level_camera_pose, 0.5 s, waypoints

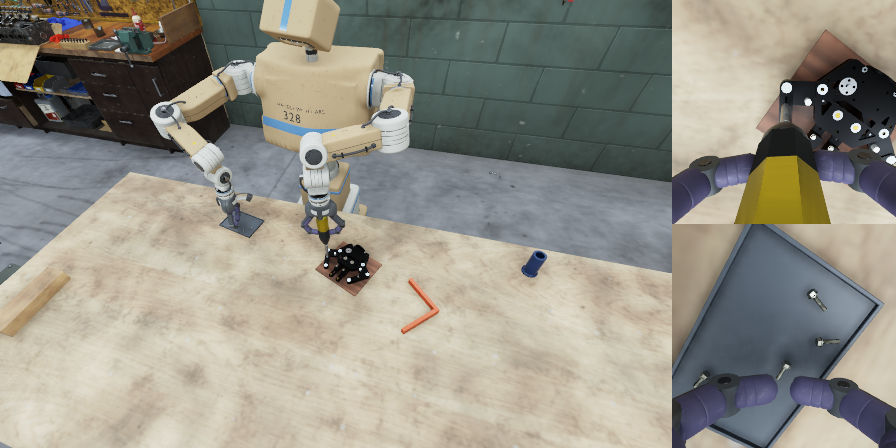R -418 895 846, 0 100 -1, 4 -1 -100, 7, tips 0 -12 130, 0 11 130. L -73 772 670, 1 100 0, 100 -1 -3, 28, tips 0 23 129, 0 -22 129. Base. Camera 916, -3 73 68, 100 5 0
R396724461500600499504499400007t500500500i500500500 L482693418501600500600499497028t500500500i500500500 B500500500

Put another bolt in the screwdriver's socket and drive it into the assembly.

R395724461500600499504499400007 L486692417485599501599515497013t500485492i500524486
